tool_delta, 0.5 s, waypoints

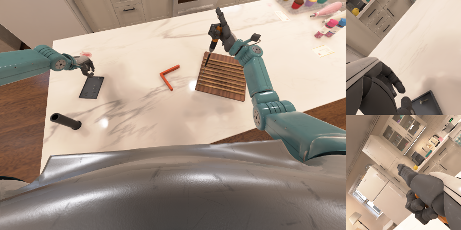R 133 315 505, -99 -13 -9, -8 -9 99, 0, tips 67 94 79, 22 37 63, 5 34 56. L -443 508 455, 0 100 0, 12 0 -99, 3, tips 18 -34 107, 18 -60 108, 6 -44 74. Base. Head -4 68. Camera 550, 0 93 38, 100 0 0

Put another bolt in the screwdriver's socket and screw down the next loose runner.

R497499499500499500500t497502500i501502496m500505499 L500500500500500500499t500500500i501500500m500500500 B500500500
